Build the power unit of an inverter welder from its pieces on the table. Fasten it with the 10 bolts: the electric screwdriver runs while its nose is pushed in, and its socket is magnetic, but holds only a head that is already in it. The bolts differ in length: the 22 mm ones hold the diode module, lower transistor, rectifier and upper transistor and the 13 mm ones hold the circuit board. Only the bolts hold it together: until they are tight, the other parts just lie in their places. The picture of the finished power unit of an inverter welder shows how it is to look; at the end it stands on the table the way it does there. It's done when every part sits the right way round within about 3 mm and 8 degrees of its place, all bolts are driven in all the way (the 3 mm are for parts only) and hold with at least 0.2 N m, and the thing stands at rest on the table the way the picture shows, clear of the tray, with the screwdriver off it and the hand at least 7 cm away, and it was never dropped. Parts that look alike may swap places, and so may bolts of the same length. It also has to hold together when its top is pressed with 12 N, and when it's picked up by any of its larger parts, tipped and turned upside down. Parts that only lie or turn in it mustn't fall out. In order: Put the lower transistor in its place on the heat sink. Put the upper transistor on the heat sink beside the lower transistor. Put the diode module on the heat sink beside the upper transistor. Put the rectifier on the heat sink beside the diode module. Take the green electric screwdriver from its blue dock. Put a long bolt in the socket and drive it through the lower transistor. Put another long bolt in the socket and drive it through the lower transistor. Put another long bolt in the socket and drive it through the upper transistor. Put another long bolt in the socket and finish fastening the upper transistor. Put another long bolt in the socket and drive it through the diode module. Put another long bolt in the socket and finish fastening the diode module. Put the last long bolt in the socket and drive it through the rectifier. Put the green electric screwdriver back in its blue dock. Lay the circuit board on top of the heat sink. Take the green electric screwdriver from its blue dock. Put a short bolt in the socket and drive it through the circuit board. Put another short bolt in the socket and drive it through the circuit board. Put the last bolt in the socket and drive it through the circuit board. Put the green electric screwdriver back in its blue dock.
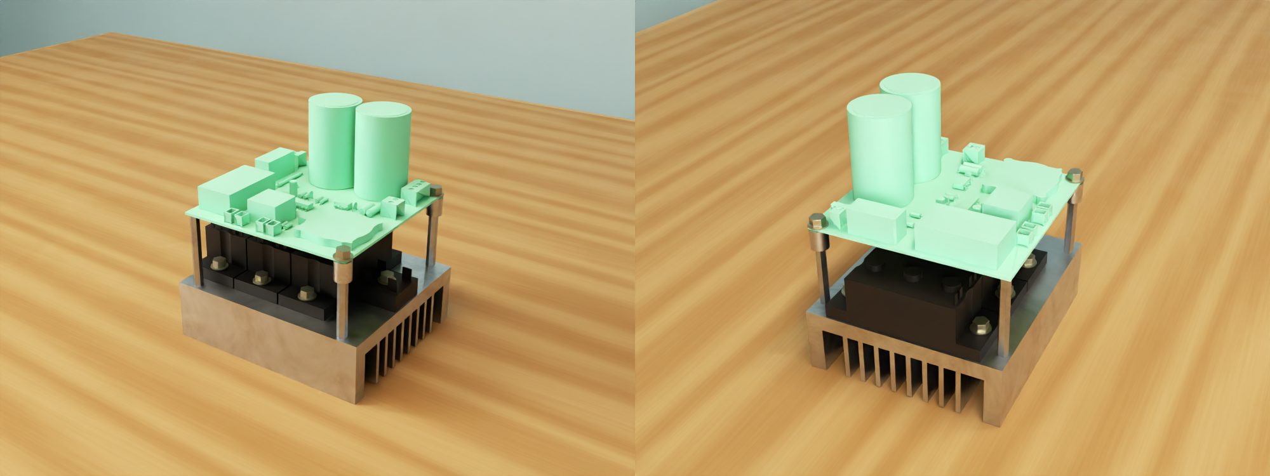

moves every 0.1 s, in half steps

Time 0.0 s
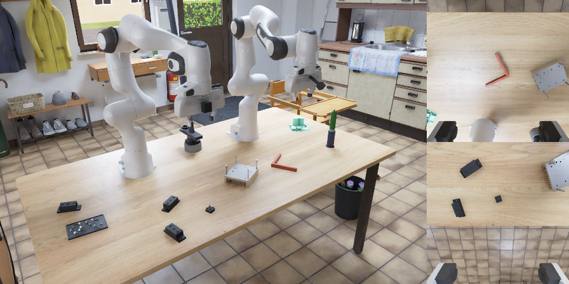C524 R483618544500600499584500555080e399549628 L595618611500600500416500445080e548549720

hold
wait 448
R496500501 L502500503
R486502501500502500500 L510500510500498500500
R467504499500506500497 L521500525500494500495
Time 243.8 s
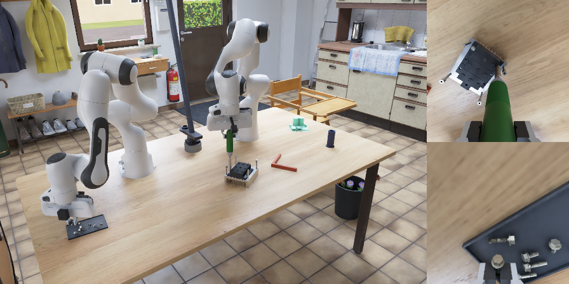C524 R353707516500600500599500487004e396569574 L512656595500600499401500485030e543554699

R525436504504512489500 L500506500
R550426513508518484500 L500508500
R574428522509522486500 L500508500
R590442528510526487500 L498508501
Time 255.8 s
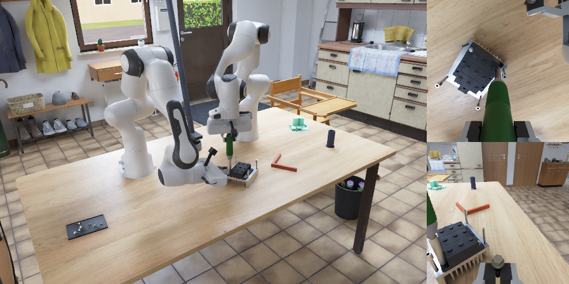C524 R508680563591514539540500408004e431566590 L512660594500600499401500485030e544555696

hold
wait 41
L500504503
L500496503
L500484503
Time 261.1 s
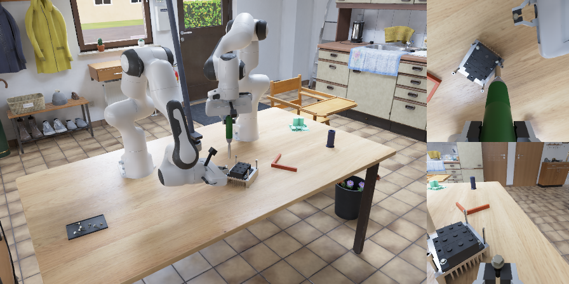C524 R508680563591514539540500408004e431566590 L511636592500600499401500485030e542552704

L490428433
L489444418
R500500500502500499500 L489458408
L489482411
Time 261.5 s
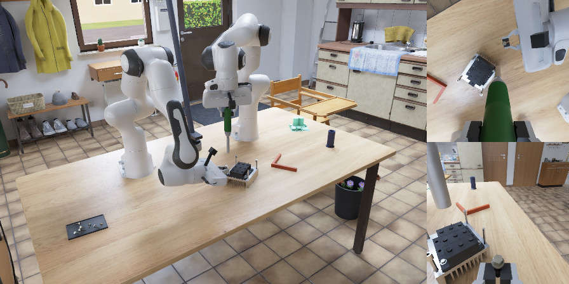C524 R508680563591513539540500408004e431566590 L509623575500600499401500485030e544558690

L490502423
L490522450
L494534475
L496532491
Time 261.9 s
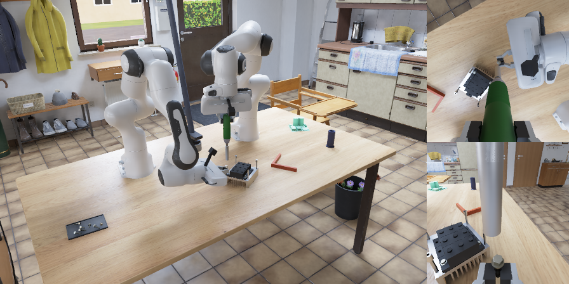C524 R508680563591513539540500408004e431567590 L507627563500600499401500485030e544565678

L496524498
hold
hold
hold
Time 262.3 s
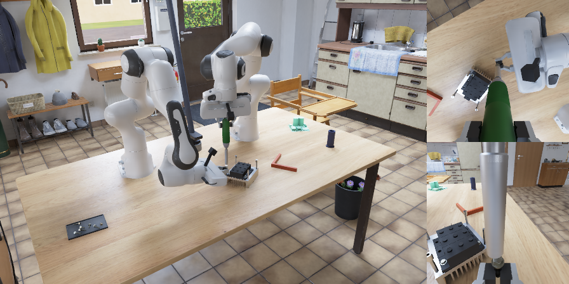C524 R508680563591513539539500408004e431567590 L507630563500600499401500485030e544566677

hold
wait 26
R498494501
R498488501
R498486501
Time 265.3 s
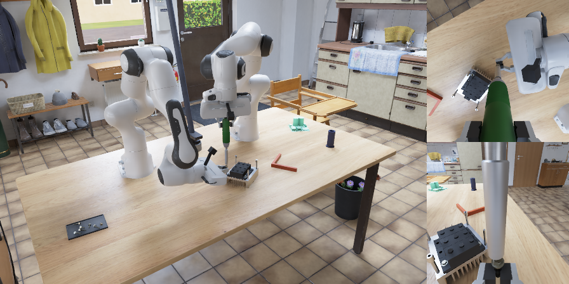C524 R508678563591513539539500408004e430566591 L507630563500600499401500485030e544566677

R500488500
R500490500
R501488502
R501486502 L500502500
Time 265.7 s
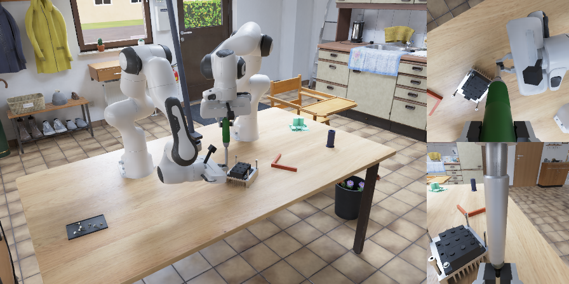C524 R507677563591513539539500408004e429564592 L507630563500600499401500485030e544565677

R500486500
hold
R499492498
R499496498
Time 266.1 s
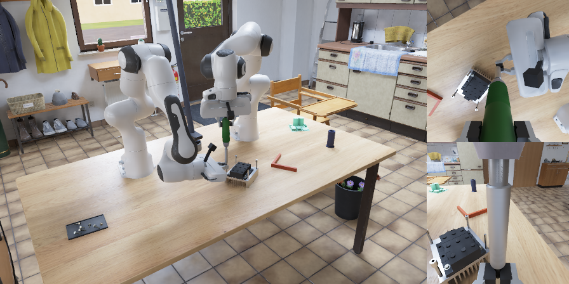C524 R507675564591513539540500408004e428564593 L507629563499600498401499485030e544565677

hold
R502498499
hold
R501496502
R500496503
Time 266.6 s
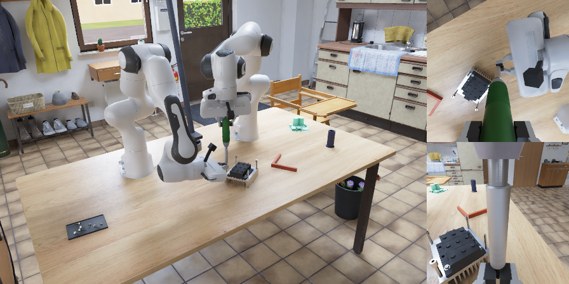C524 R508675564591513539539500408003e428564593 L507629563500600498401500485030e544565677

R500498503500500500505
R498498501
R497500500
R499502498500500500505
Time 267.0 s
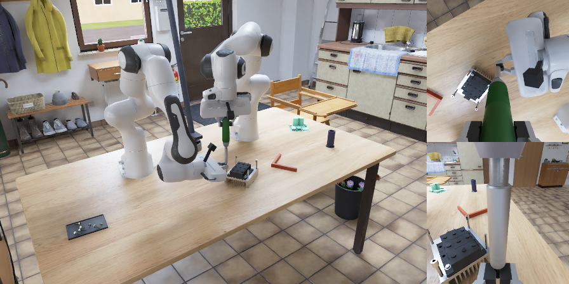C524 R507675564591513539539500408003e428564593 L507629563499600499401499485030e544565677

R500504497
R502504499
R500504500
hold
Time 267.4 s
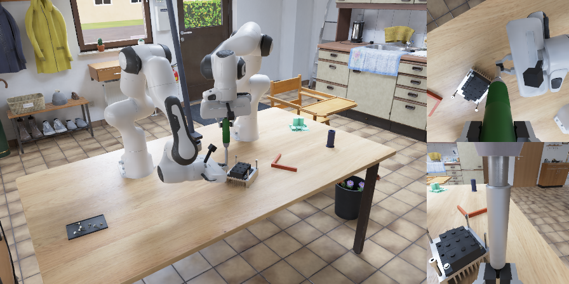C524 R508676564591513539540500408003e428564592 L507630563500600498401499485030e544565677

hold
hold
hold
hold
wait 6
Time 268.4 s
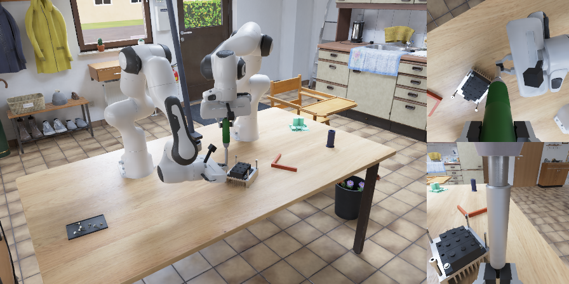C524 R507676564591513539540500408003e428564592 L507630563500600499401499485030e544565677

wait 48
R500500500500500500514
R500500500500500500510
hold
hold
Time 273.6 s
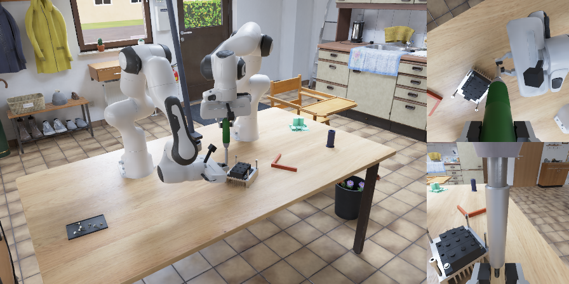C524 R507676564591513539539500408013e428564592 L507630563500600499401500485030e544566677

R499500498
R491500494
R478500491
R465498486499500498500
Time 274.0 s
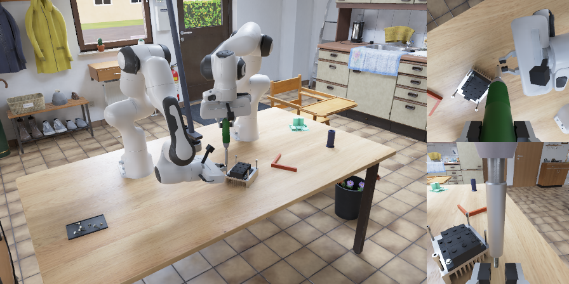C524 R504676562591513539539500408013e428564592 L507630563500600499401500485030e544566677

R454498482497500500500
R434498472493500500500 L508496507
R417496465487498502500 L516496518
R406494460481496504500 L533492538
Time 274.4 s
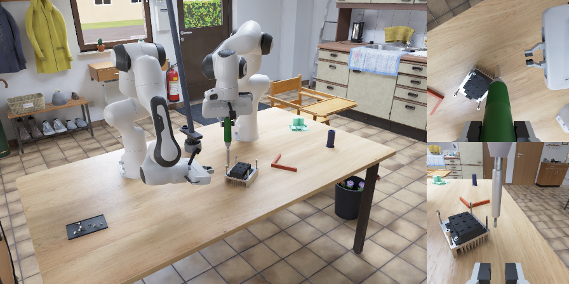C524 R492675557591516538540495408013e422562591 L509630565500600499401500485030e545564679

R399494461478496504500 L549492556
R396494460475494506500 L564494570
R395498459472492506500 L570502578
R396496457468492507500 L570514578
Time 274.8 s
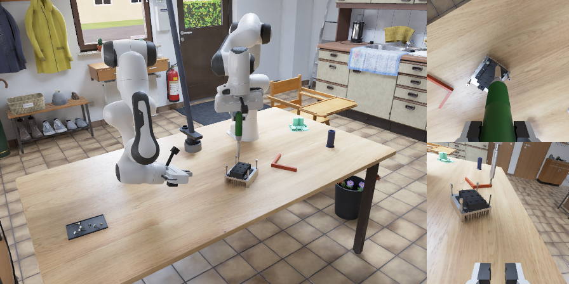C524 R469674548589526538544479412013e413559592 L521630579499600498401499485030e546555695

R397498459466490508500 L566530573
R397496462462488509500 L554550560
R393502463457486509500 L538562541499500498500
R391502461453482510500 L519564523
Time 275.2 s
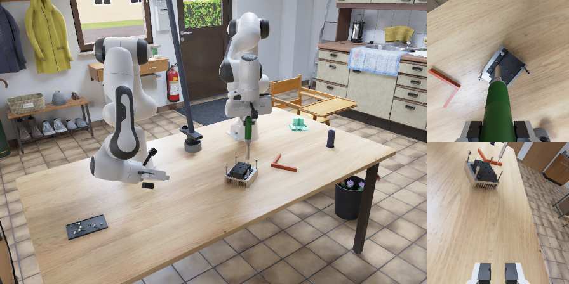C524 R444674539583544535554456428013e405557594 L533642592500600498401499485030e544552706

R394502461452478513500 L509556508
R394500461449474515500 L504542502
R391504461446468515504 L500524500
R389506461443462517500 L499510498
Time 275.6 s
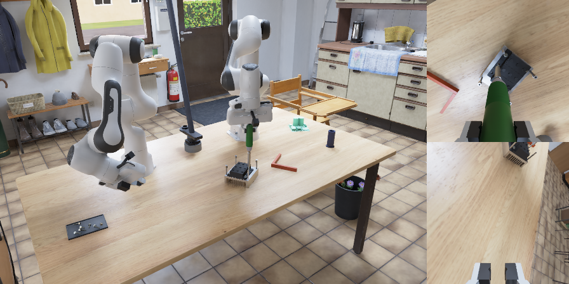C524 R420675530570564530571440463013e400555597 L534650593500600498401500485030e545552704

R390510462443458520500
R394512464442452523500
R395518466443446527500 L500498500
R402524468445440530500
